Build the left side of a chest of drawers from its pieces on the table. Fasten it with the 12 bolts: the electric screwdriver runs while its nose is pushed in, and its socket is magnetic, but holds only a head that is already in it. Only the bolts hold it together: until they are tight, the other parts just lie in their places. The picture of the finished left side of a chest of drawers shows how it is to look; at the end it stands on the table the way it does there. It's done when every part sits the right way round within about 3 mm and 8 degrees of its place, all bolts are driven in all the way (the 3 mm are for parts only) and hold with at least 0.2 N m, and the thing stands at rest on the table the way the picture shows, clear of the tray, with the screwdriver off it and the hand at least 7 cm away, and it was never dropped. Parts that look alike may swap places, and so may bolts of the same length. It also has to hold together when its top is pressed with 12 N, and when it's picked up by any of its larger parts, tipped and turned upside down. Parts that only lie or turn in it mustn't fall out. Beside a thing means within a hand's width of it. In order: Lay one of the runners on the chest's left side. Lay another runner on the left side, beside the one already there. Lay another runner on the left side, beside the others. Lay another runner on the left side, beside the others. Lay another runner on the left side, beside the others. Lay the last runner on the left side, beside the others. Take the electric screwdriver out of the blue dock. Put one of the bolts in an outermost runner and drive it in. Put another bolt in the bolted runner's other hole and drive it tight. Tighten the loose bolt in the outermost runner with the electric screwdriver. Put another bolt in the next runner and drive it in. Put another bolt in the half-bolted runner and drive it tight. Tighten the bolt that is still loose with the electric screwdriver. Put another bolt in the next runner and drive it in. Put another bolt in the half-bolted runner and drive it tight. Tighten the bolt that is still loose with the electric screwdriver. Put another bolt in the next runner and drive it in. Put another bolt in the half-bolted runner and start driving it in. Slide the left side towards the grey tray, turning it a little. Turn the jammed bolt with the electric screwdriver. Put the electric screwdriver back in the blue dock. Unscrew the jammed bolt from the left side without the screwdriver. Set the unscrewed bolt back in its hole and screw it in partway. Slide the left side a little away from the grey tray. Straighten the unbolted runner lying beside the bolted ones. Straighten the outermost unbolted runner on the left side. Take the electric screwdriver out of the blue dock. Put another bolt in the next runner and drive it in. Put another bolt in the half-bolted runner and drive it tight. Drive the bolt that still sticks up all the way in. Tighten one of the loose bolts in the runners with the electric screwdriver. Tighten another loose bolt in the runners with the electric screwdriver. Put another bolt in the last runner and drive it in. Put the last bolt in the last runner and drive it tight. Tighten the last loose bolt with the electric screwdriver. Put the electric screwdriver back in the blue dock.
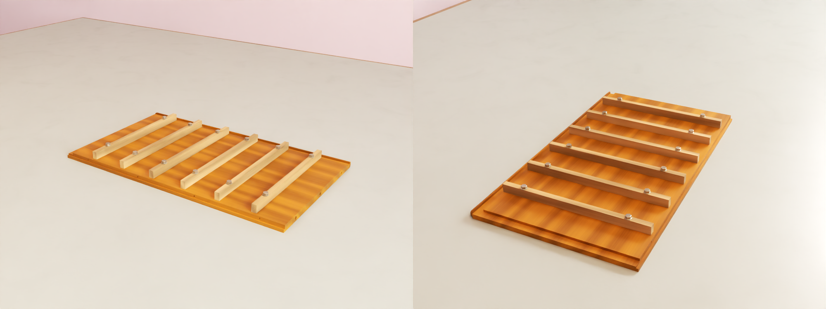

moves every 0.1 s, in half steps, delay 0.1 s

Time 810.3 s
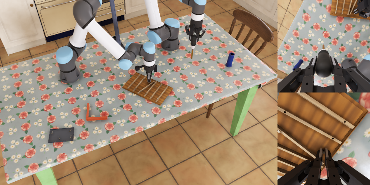C547 R513840596501600500506500600006 L585770617501600498411501545035

hold
hold
hold
hold
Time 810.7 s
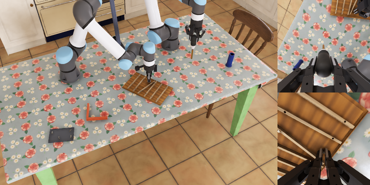C547 R513840596501600500506500600006 L585770617501600498411501545035

hold
hold
hold
hold
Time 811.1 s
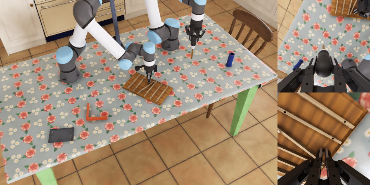C547 R513840596501600500506500600006 L585770617501600498411501545035

hold
hold
hold
hold
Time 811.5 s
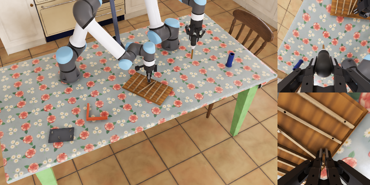C547 R513840596501600500506500600006 L585770617501600498411501545035

hold
hold
hold
hold
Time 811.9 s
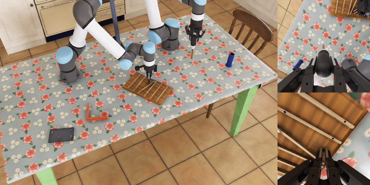C547 R513840596501600500506500600006 L585770617501600498411501545035

hold
hold
hold
hold
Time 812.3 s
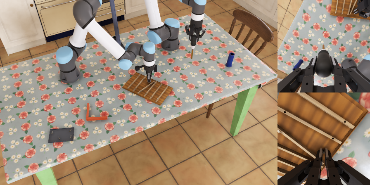C547 R513840596501600500506500600006 L585770617501600498411501545035

hold
hold
hold
hold
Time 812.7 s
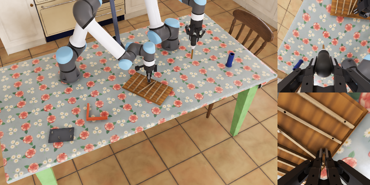C547 R513840596501600500506500600006 L585770617501600498411501545035

hold
hold
hold
hold
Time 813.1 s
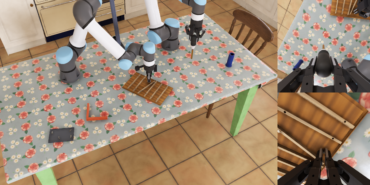C547 R513840596501600500506500600006 L585770617501600498411501545035

hold
hold
hold
hold
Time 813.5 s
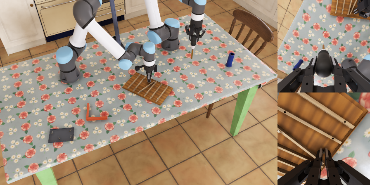C547 R513840596501600500506500600006 L585770617501600498411501545035

hold
hold
hold
hold
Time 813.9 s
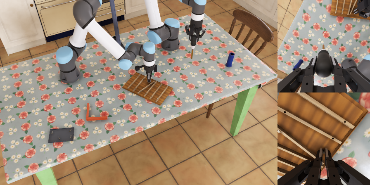C547 R513840596501600500506500600006 L585770617501600498411501545035

hold
hold
R500500500500500500514
R500500500499500502510
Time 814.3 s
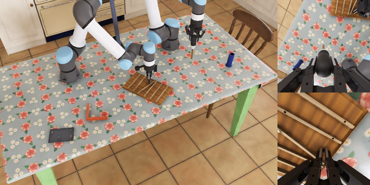C547 R513840596501600500506500600006 L585770617501600498411501545035

hold
R500500500500500500500
hold
hold
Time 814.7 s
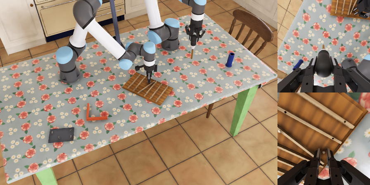C547 R513840596501600499506500600016 L585770617501600498411501545035

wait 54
R500500500500500500493
hold
R500500500500500500491
hold
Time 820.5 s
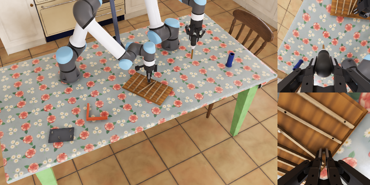C547 R513840596501600500506500600006 L585770617501600498411501545035

hold
hold
hold
hold
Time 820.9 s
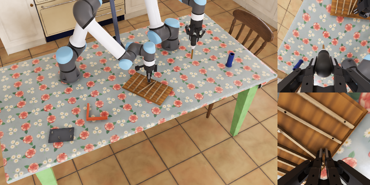C547 R513840596501600500506500600006 L585770617501600498411501545035

hold
hold
hold
hold
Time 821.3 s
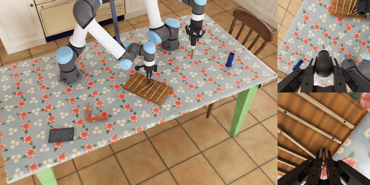C547 R513840596501600500506500600006 L585770617501600498411501545035

hold
hold
hold
R501500498500498500500
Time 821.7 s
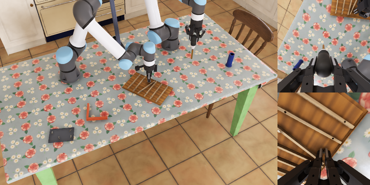C547 R513840596501600500506500600006 L585770617501600498411501545035

R501500498500494500500
R501500498500488500500
R500500500500484500500
R500500500500482500500
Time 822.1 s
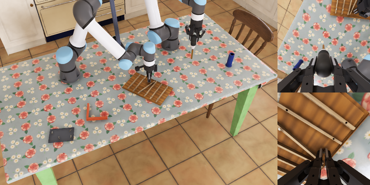C547 R513840596501600500500500600006 L585770617501600498411501545035

R500500500500482500500
R500500500500482500500
R500500500500482500500
R500500500500482500500
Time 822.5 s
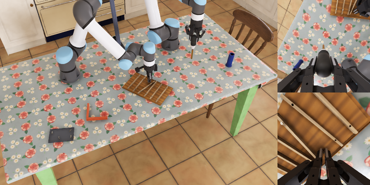C547 R513840596501600500486500599006 L585770617501600498411501545035

R500500500500488500500
hold
hold
hold
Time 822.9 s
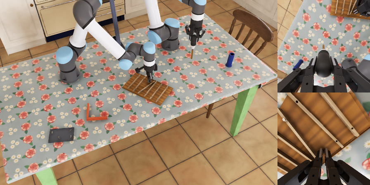C547 R513840596501600500479500598006 L585770617501600498411501545035

hold
hold
hold
hold
